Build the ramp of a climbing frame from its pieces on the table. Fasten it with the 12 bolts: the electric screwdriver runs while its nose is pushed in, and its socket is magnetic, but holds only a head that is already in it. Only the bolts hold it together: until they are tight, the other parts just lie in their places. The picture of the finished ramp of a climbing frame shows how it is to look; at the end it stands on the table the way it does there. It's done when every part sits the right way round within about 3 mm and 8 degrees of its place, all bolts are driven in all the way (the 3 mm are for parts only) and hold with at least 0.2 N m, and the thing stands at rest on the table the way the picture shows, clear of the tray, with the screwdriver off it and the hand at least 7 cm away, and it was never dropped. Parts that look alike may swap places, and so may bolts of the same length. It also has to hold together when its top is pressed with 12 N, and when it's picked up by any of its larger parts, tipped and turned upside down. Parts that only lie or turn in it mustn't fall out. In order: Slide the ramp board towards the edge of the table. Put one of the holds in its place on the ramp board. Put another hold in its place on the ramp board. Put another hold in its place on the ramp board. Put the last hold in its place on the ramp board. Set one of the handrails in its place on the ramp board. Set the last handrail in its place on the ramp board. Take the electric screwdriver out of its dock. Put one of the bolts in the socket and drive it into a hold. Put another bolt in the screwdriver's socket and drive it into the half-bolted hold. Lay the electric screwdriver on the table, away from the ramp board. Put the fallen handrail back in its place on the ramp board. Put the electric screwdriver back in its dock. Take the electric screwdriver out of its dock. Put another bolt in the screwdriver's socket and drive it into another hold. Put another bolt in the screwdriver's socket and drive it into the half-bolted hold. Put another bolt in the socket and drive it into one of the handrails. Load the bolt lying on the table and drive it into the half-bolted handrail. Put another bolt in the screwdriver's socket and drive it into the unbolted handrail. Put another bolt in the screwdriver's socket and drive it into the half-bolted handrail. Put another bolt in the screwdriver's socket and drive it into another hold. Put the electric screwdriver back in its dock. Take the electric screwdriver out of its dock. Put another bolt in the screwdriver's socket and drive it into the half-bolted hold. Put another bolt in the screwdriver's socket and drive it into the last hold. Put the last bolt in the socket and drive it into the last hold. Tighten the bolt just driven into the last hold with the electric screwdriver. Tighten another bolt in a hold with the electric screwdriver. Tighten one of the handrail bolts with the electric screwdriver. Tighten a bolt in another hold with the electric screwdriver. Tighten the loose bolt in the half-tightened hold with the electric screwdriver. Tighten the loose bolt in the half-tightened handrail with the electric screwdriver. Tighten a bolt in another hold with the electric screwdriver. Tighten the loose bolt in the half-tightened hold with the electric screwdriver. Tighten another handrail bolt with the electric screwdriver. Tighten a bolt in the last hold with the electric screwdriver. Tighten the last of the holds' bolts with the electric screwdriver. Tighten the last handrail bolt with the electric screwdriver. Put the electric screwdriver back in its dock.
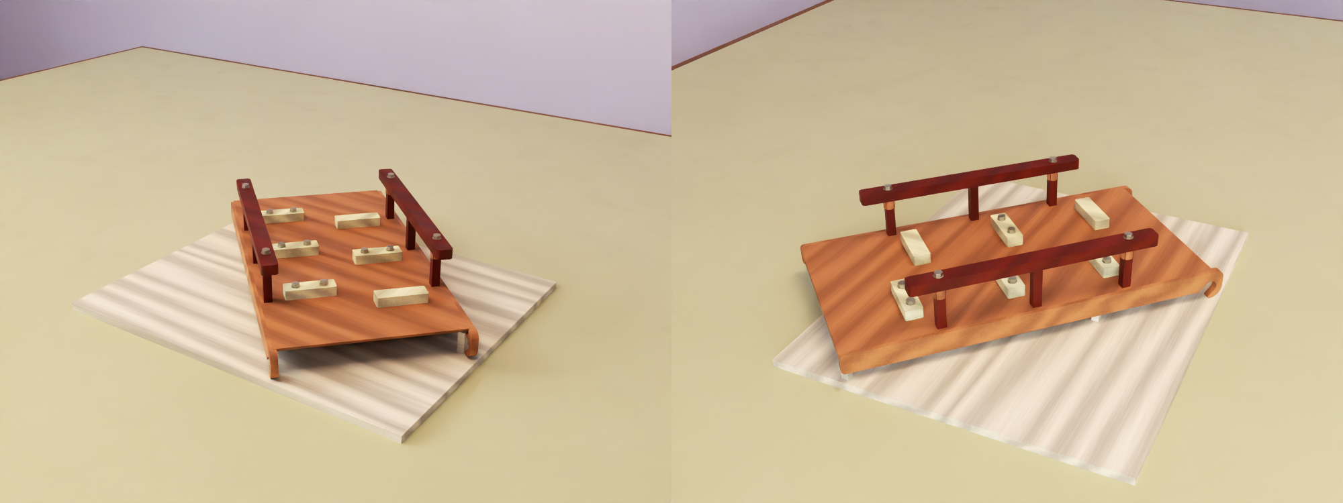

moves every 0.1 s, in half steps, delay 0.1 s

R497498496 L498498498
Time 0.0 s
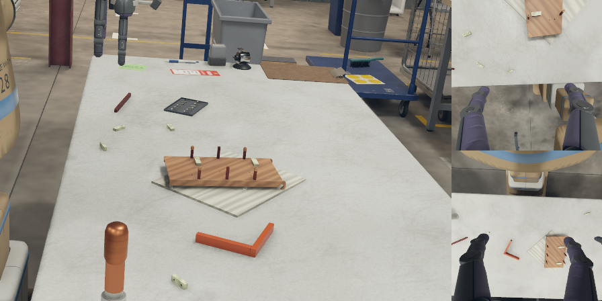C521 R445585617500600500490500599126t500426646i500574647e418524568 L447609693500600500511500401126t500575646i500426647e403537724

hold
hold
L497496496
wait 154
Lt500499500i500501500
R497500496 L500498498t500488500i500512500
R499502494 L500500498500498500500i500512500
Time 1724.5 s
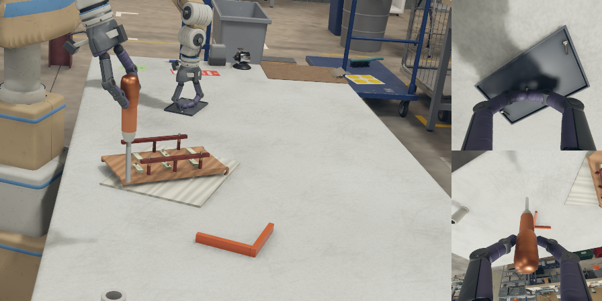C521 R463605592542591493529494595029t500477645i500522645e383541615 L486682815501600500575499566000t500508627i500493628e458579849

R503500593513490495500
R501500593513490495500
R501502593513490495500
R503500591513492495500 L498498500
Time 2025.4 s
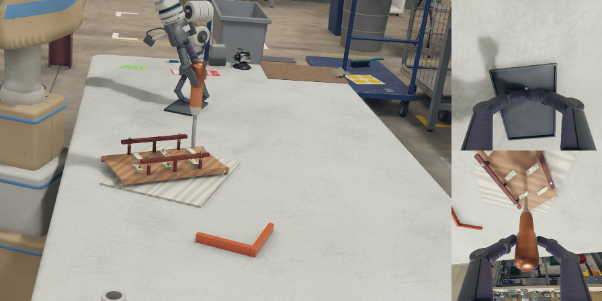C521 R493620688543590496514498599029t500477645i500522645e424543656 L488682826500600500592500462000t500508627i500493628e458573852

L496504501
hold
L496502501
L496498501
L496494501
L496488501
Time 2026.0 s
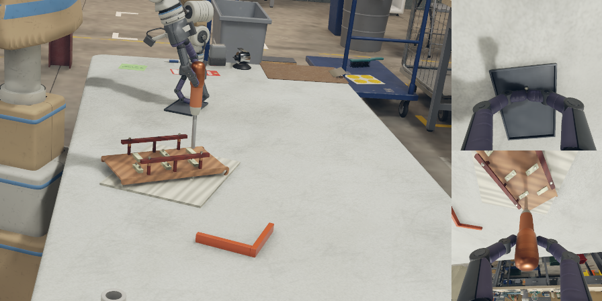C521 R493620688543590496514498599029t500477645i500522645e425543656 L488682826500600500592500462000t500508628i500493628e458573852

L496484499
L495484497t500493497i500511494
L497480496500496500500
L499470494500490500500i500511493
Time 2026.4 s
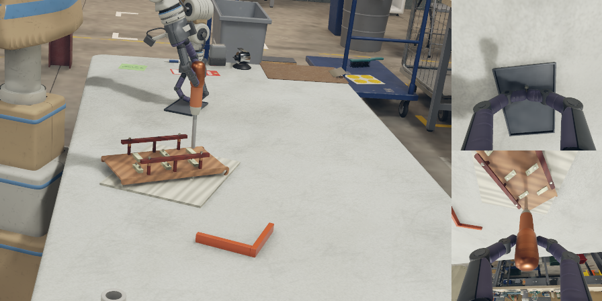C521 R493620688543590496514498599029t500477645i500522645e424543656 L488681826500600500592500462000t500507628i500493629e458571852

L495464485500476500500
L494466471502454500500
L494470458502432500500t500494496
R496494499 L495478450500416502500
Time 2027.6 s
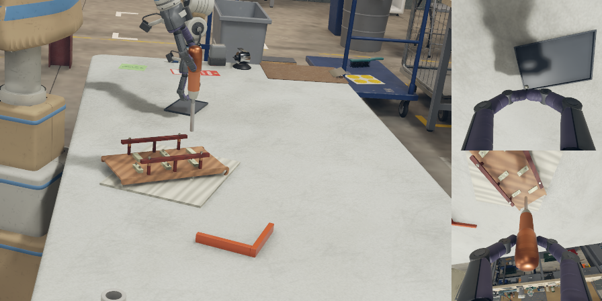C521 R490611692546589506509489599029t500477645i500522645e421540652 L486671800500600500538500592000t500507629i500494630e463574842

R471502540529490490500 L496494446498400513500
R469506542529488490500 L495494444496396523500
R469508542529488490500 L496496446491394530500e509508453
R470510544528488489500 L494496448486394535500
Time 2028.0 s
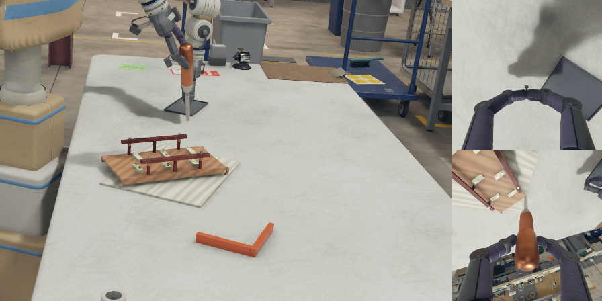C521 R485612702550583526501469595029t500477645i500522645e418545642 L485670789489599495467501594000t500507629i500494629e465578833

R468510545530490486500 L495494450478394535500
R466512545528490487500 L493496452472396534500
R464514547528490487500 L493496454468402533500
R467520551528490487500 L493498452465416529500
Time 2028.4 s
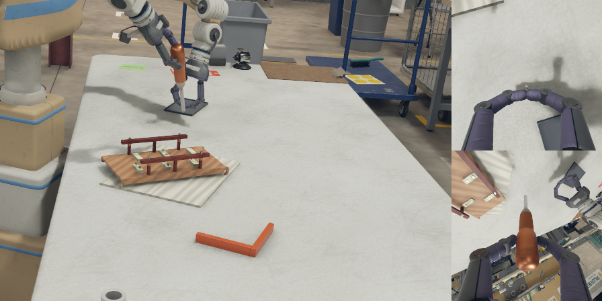C521 R479614710554572543492454588029t500477645i500522645e414555634 L484670779479594472416497555000t500506629i500494629e463583833

R472524548526492487500 L493496452464438525500
R478528545524494487500 L494496448462458524500
R487528539517496491500e495556505 L497494450463476519500
R497530535509496494500 L496496458466488515500
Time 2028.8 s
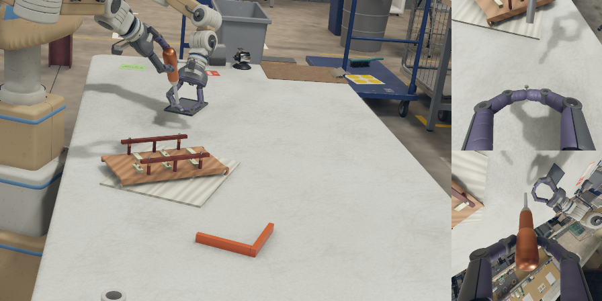C521 R474620722558557558482439577029t500477645i500522645e410569630 L483669766481576438402485511000t500506629i500494629e457593840

R500528531506498497500 L497496472476494511500
R500522522 L495498487487496505500
R499514515 L497496493494498501500
hold
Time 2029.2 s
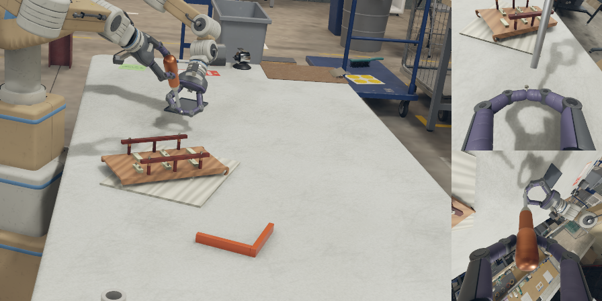C521 R475626727558554561480437575029t500477645i500522645e411576634 L483669761479565427403479509000t500506629i500494629e455597838

R498500500
Lt500499500
hold
hold
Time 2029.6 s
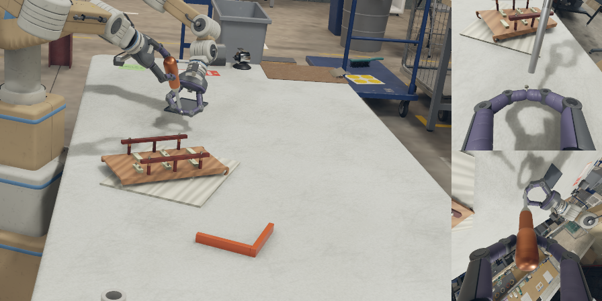C521 R475627728558554561480437575029t500477645i500522645e412577634 L483669761479565427403479509000t500506629i500494629e455597838

Li500505497
hold
hold
hold
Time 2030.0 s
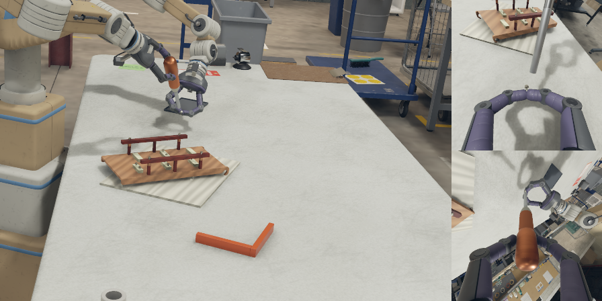C521 R475627728558554561480437575029t500477645i500522645e412577634 L483669761479565427403479509000t500506629i500494629e455597838

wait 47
Li500505496
hold
hold
hold
hold
hold
hold
hold
hold
L496496499
L495494495t500499500
L495490493
L491484487
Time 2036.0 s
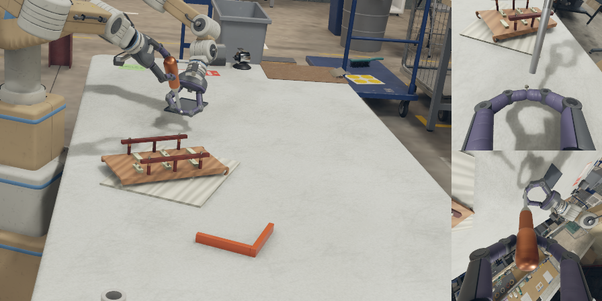C521 R475627728558554561480437575029t500477645i500522645e412577634 L483669760479565427403479509000t500506629i500494629e455597838

L491478485
L491480487
L494484491
L495490493
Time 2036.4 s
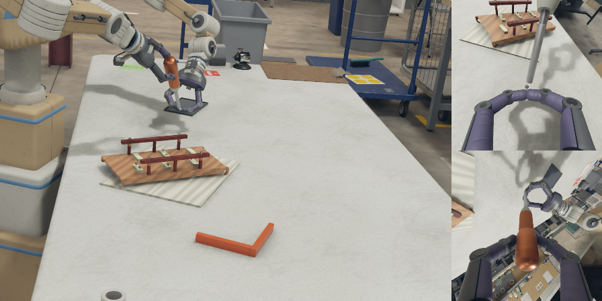C521 R475627728558554561480437575029t500477645i500522645e412577634 L482666758480565427403479509000t500506629i500494629e455597839

L495492495
hold
L498494498
hold
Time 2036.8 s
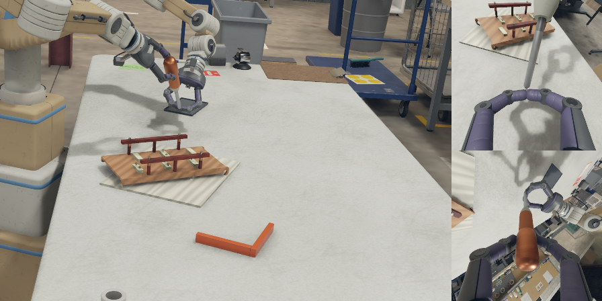C521 R475627728558554561480437575029t500477645i500522645e412577634 L481665757479565427403479509000t500506629i500494629e455597839

hold
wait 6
L496496499
hold
hold
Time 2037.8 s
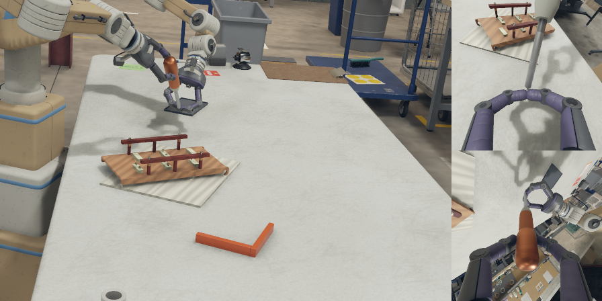C521 R475627728558554561480437575029t500477645i500522645e412577634 L481664757479565427403479509000t500507629i500494629e455596839

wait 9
L498496498500502498500
L498496498499506494500
L498496498496510489500
L498496500495512485500
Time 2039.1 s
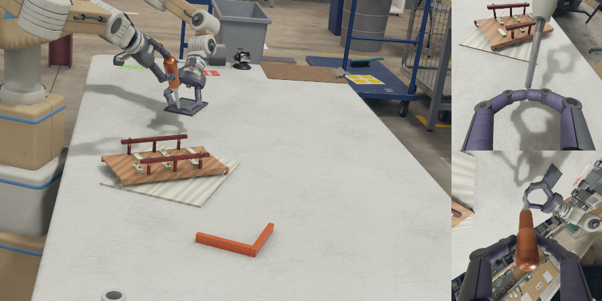C521 R475627728558554561480437575029t500477645i500522645e412577634 L481664757479565427402482512000t500507629i500494629e455596838

L498498500495514483500
L498496500497514482500
R498496500 L498496498497514482500
L498496498497510486500
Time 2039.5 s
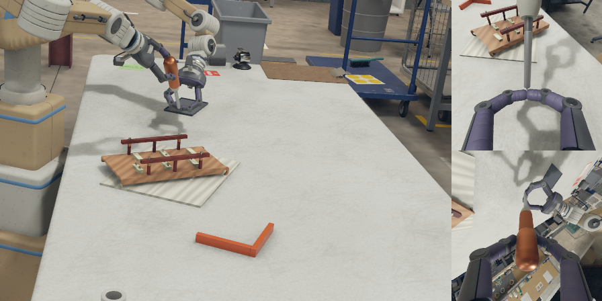C521 R475627728558554561480437575029t500477645i500522645e412577634 L482664757480565427403494522000t500507629i500494629e455596839

L498496498498508490500
L498496500
hold
hold
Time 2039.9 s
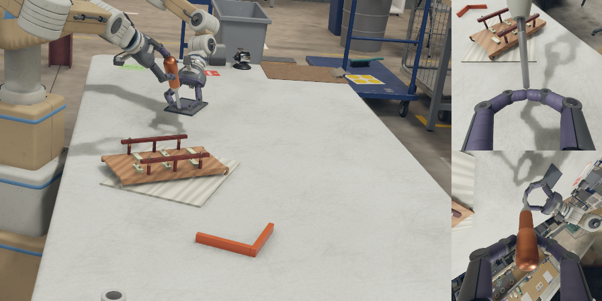C521 R475627728558554561480437575029t500477645i500522645e412577634 L482664757480565427404500526000t500507629i500494629e456595839

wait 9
R498496500502502502500 L496496499
R498496500503506506500
R500496500503514514500
R502494502505522526500
R504494501506530533500
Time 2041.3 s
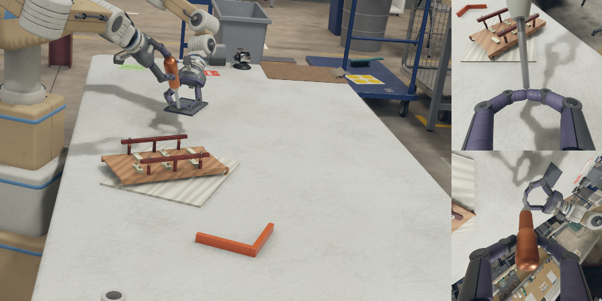C521 R475627728558555560484436575029t500477645i500522645e413576635 L482664757480565427404500526000t500507629i500494629e455595839

R504496501507532535500e533466534
R504496499507534535500 L498494498
R502496498507534535500
R500494498509534535500
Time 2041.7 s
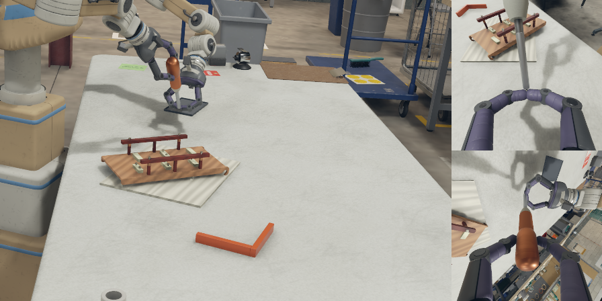C521 R476627728555567549519433571029t500477645i500522645e419570642 L482664757480565427404500526000t500507629i500494630e456596839

R500496498509534535500
R500496498509534535500 Lt500499500
R498496498511534535500
R496496499511534535500
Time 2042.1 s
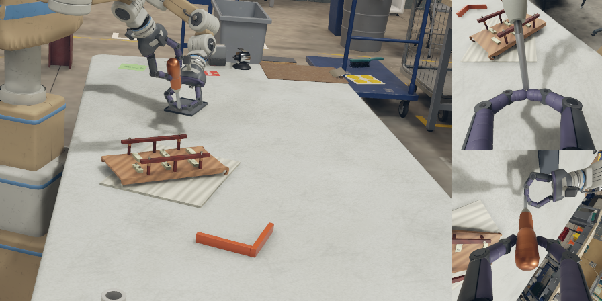C521 R477627727548578541551437559029t500477645i500522645e423566648 L482664757480565427404500526000t500507629i500494630e456596839

R495496497511534535500
R496494499510528529500
R498496498506520519500 L496496499
R498496498502512510500
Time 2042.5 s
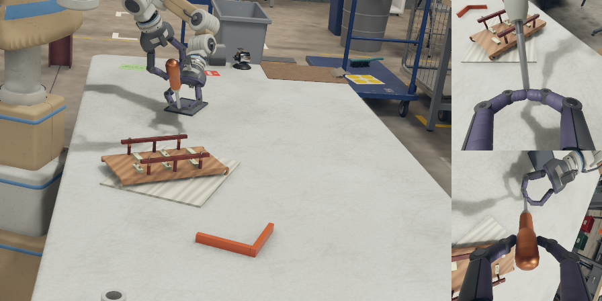C521 R476627727539584538574447542029t500477645i500522645e426565653 L482664757480565427404500526000t500507629i500494630e456596839

hold
L497494496
hold
L498496498
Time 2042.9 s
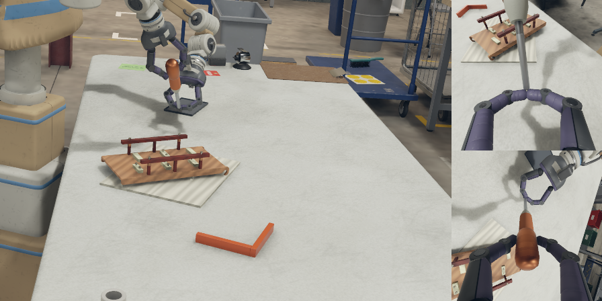C521 R476627727536586536580452535029t500477645i500522645e426564655 L482664757480565427404500526000t500507629i500494630e456596839

R496496499
L496498501
hold
hold
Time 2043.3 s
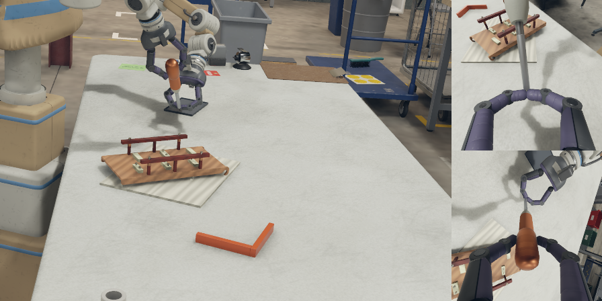C521 R476627727536586536580452536029t500477645i500522645e426564655 L482664756480565427404500526000t500507629i500494630e456596839

Lt500498500i500506496
Li500507495
Lt500497499i500508494
hold
Lt500496498i500509493
Li500510493
Lt500495498i500511492
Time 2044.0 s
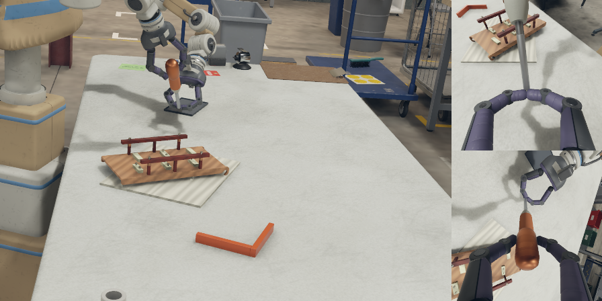C521 R476627727536586536580452536029t500477645i500522645e426564655 L482664757480565427404500526000t500507629i500494630e456596839

Rt500523491 Lt500494497i500512491
L498498498t500496498i500509493
Lt500499499i500503498
Lt500501500i500499500
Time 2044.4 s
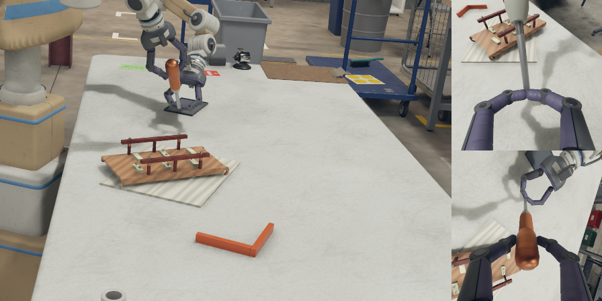C521 R476627727536586536580452536029t500477645i500522645e426564655 L482664756480565427404500526000t500507629i500494630e456596839

Lt500504500i500497500
Lt500506501i500494500
L496496499t500507500i500492500
Lt500505500
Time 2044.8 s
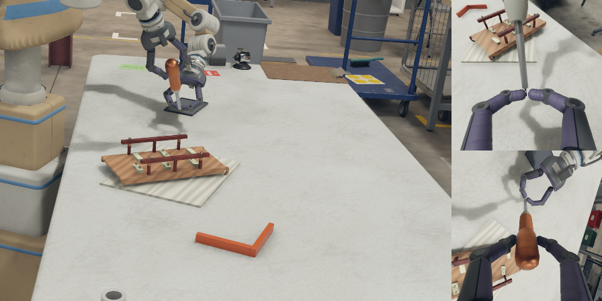C521 R476627727536586536580452536029t500477645i500522645e426564655 L482664757480565427404500526005t500511630i500490630e456596839

Li500497501
Li500499501
hold
hold
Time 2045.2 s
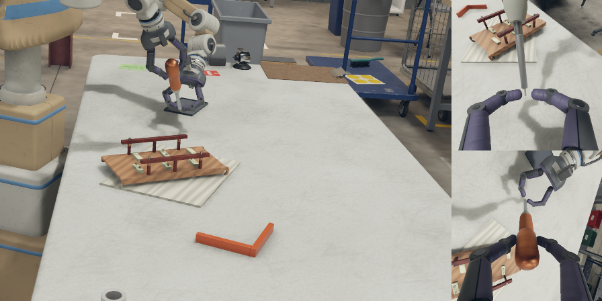C521 R476627727536586536580452536029t500477645i500522645e426564655 L482664756480565427404500526013t500515630i500485631e456596839

hold
hold
hold
hold
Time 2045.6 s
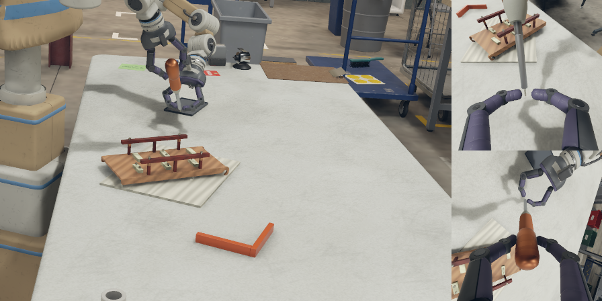C521 R476627727536586536580452536029t500477645i500522645e426564655 L482664756480565427404500526013t500515630i500485631e456596839

hold
hold
hold
hold
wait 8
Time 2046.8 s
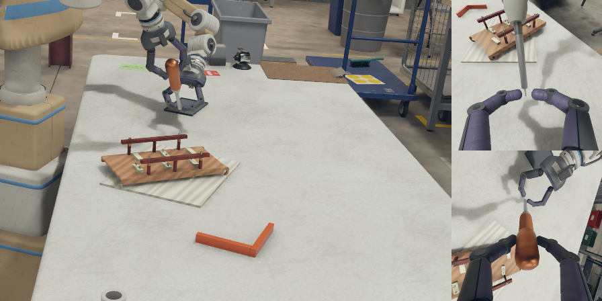C521 R476627727536586536580452536029t500477645i500522645e426564655 L482664756480565427404500526013t500515630i500485631e456596839

hold
hold
hold
hold
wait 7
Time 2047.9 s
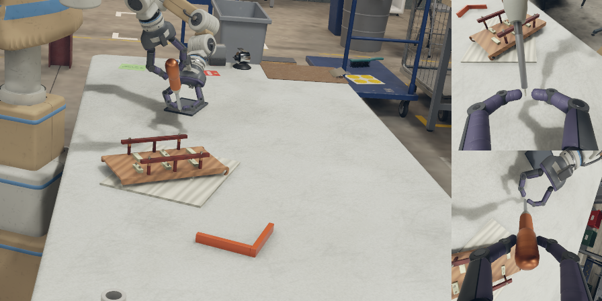C521 R476627727536586536580452536029t500477645i500522645e426564655 L482664756480565427404500526013t500515630i500485631e456596839

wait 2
L498496500
L499492504
R497492496 L500486510
R496488491 L501480516
R494474477500498498500 L502476522
R495462464495496497500 L504474524
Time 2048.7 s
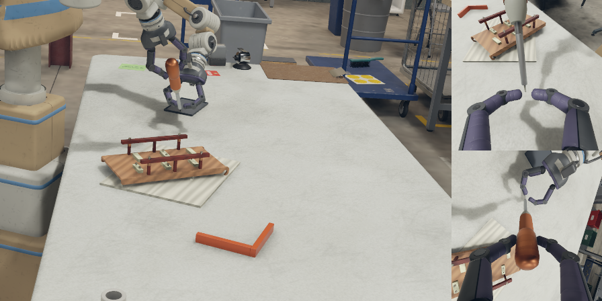C521 R476627727536586536580452536029t500477645i500522645e426564654 L482663758480565427404500526013t500515630i500485631e455595841

R503456451486490492500 L501480516
R512458445476484490500e494448491 L498486511504500499500
R521462439469478488500 L495482517513500495500
R525468440466474484500 L491474530525500493500
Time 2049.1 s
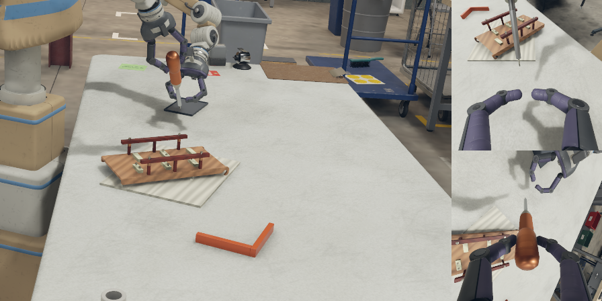C521 R477619717537588531575452545029t500477645i500522645e424557651 L483659762480566427404500526013t500515630i500485631e455592844

R527472440464472484500e497456507 L488464543535500491500
R528474442463470487500e496448511 L487458549541500490500
R528476444465468488500 L487456551544502487500e520442506
R528480442466468490500 L487458551544502487500e526432497
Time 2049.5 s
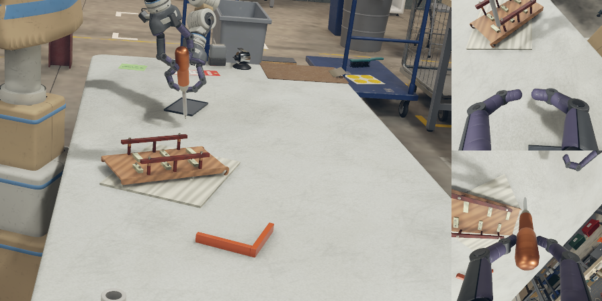C521 R484614705541590516559460570029t500477645i500522645e423547651 L482653771485581443403500526013t500515630i500485631e456585849

R528484442468468492500 L489458551545500489500e526428487
R528486444468466494500 L490456555545500489500e526426479
R528490446469466496500 L488458555545500489500e525426473
R527492448469466498500 L488460553545500489500e524428467
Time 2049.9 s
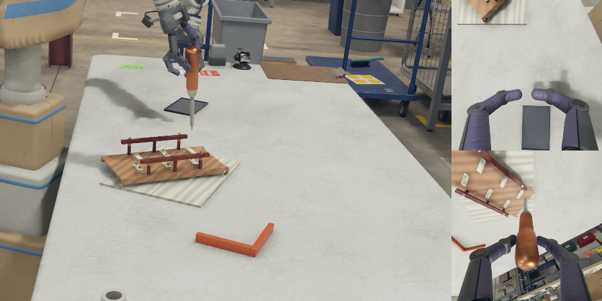C521 R490612693543590506538476589029t500477645i500522645e422541652 L480645782493595470404501526013t500515630i500485631e460571849

R524496453471470499500e503490516 L489464547539500491500e522436463
R517504460478476500500 L489472537531500494500e516446464
R512510475486484501500e506506509 L492480522520500496500
R504526487492490501500 L494490511512500498500e506476480
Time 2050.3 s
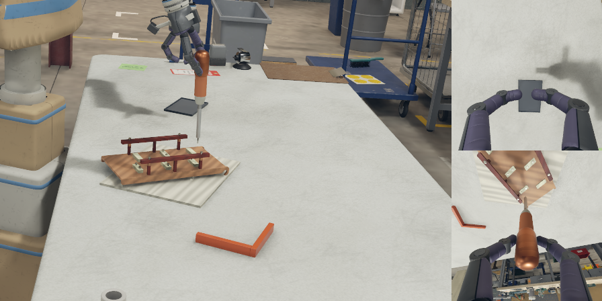C521 R495612684543590498520493598029t500477645i500522645e423539654 L479639792499600493404501526013t500515630i500485631e463558844

R497534496 L495498505
R498522498
R494524501
R494520501
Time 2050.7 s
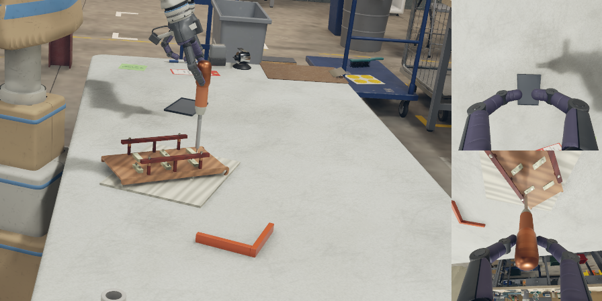C521 R497617682542590496513498599029t500477645i500522645e424543654 L479638795501600500404501526013t500515630i500485631e464555843

R496510501
hold
hold
hold
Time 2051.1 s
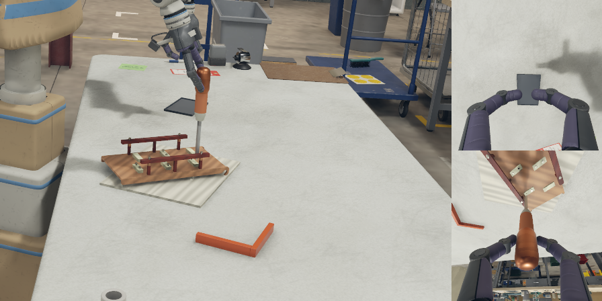C521 R496621682543590496514498599029t500477645i500522645e424545654 L479638795501600500404501526013t500515630i500485631e464555843

hold
hold
hold
hold
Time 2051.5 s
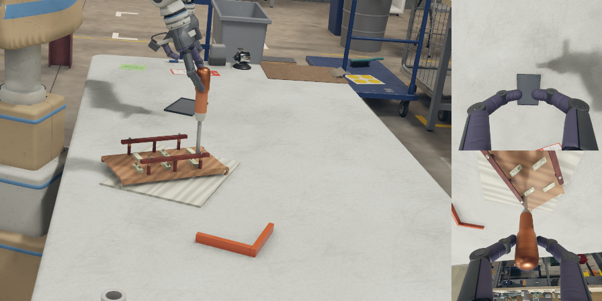C521 R496621682543590496514498599029t500477645i500522645e424545654 L479638795501600500404501526013t500515630i500485631e464555843

hold
hold
hold
hold
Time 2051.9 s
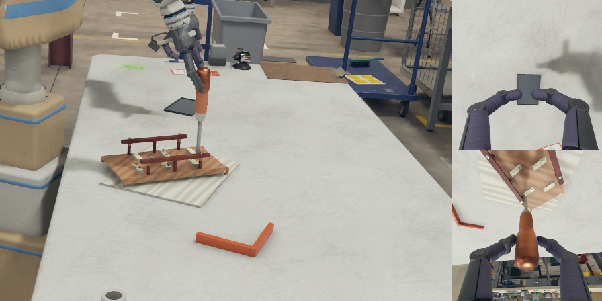C521 R497621682543590496514498599029t500477645i500522645e424545654 L479638795501600500404501526013t500515630i500485631e464555843

hold
hold
hold
hold
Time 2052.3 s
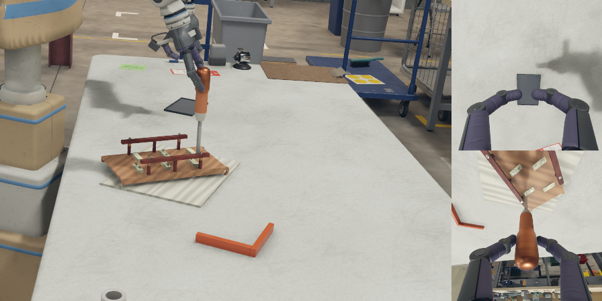C521 R497621682543590496514498599029t500477645i500522645e424545654 L479638795501600500404501526013t500515630i500485631e464555843

hold
hold
hold
hold
